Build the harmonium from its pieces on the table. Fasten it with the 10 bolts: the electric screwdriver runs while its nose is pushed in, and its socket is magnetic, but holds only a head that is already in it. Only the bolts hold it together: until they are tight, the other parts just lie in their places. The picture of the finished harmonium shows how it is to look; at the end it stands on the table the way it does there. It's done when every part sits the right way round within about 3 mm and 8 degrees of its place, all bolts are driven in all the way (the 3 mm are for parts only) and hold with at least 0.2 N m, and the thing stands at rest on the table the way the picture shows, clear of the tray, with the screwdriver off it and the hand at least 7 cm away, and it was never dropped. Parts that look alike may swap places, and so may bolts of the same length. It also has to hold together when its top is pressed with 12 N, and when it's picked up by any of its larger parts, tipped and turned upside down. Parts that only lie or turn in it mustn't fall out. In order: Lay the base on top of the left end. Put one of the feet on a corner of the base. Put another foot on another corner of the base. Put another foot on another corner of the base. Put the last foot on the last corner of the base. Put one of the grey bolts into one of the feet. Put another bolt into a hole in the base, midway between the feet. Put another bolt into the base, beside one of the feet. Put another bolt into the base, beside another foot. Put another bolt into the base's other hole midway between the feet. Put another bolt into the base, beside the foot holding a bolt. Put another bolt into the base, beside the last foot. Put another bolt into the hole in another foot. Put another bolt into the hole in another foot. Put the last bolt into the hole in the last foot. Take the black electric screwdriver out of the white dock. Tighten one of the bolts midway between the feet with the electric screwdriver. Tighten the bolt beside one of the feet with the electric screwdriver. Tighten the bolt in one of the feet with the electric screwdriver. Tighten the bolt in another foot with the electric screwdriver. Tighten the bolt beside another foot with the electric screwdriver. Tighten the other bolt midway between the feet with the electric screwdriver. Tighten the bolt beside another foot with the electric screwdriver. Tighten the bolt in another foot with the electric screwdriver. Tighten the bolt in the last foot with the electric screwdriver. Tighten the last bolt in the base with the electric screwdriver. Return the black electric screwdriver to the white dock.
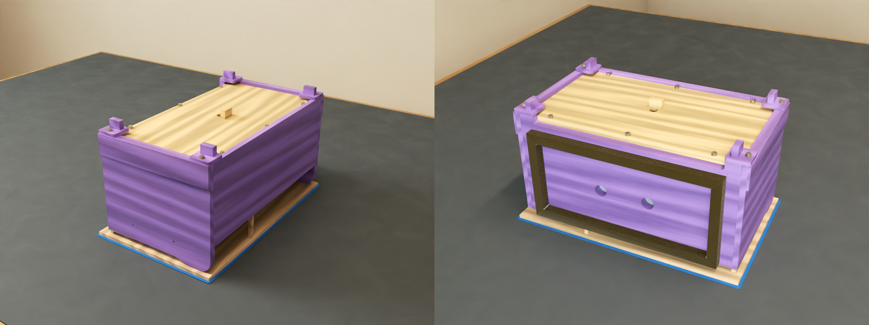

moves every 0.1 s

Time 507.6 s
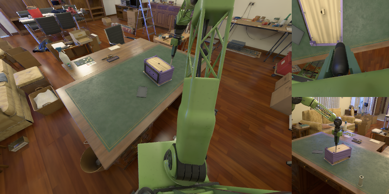C550 R564615472495600500568503573030e557501371 E495550

hold
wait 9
R500504500
R500505500
R500505500
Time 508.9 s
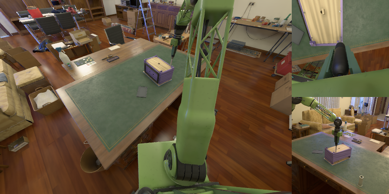C550 R564615472495600500568503573030e557501372 E495550

R500505500
hold
hold
R501504500
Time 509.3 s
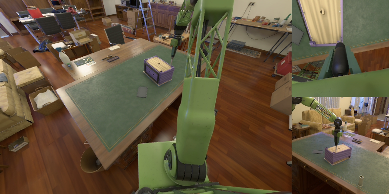C550 R564616472495600500568503573030e557501372 E495550

hold
hold
R500504499
hold
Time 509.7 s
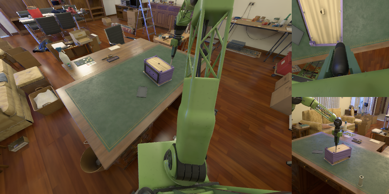C550 R564616472495600500568503573030e557501372 E495550

R500504500
hold
hold
hold
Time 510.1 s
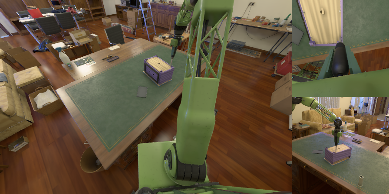C550 R564616472495600500568503573030e557501372 E495550

hold
hold
hold
hold
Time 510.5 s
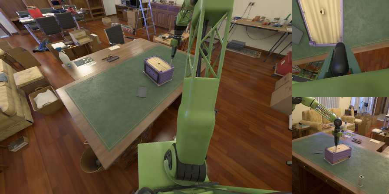C550 R564616472495600500568503573030e557501372 E495550

R501504500
hold
R500504500
R500504500
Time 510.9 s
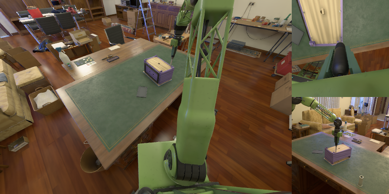C550 R564616472495600500568503573030e557502372 E495550

hold
hold
R500505500
hold
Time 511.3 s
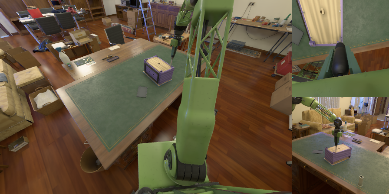C550 R564616472495600500568503573030e557502372 E495550

hold
R501505500
hold
hold
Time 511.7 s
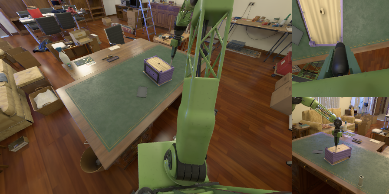C550 R564617472495600500568503573030e557502372 E495550

hold
hold
hold
hold
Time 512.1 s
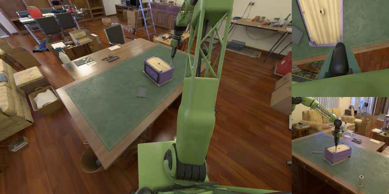C550 R564617472495600500568503573030e557502372 E495550

hold
hold
hold
hold
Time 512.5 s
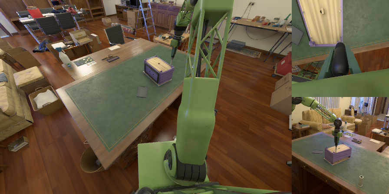C550 R564617472495600500568503573030e557502372 E495550

R500504500
hold
hold
hold
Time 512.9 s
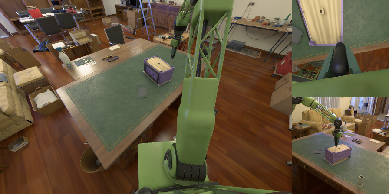C550 R564617472495600500568503573030e557502372 E495550

hold
hold
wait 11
R501503500
R500498500
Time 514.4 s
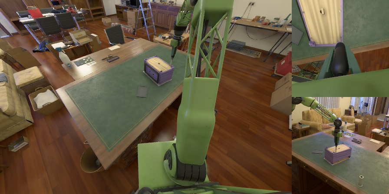C550 R564617472495600500568503573030e557502372 E495550

R500493500
R500489499
R500483501
R496479508
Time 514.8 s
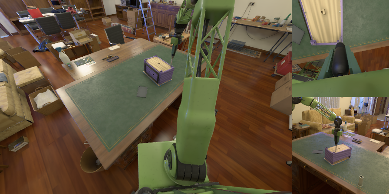C550 R564612472496600500568503573030e557501371 E495550

R492480516
R490484519
R490490518500501500500
R492493514
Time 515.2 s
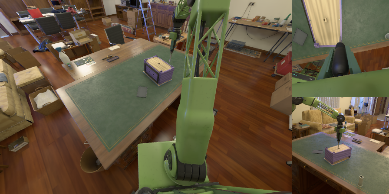C550 R561606478496600500568503573030e555503374 E495550

R494494509
R497494504
R498497503
hold
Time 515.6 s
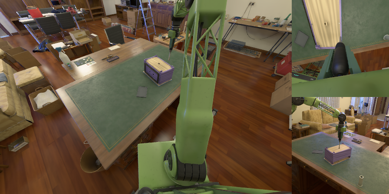C550 R559604482496600500569503572030e554504375 E495550

R500499500
R500499500
hold
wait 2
B502498497
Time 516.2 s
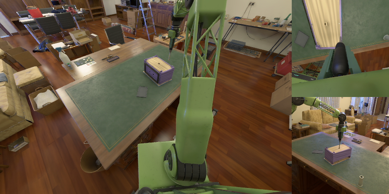C550 R558604482496600500569503572030e554504376 E495550

B508491489
B517481477
B527470465
B535462455
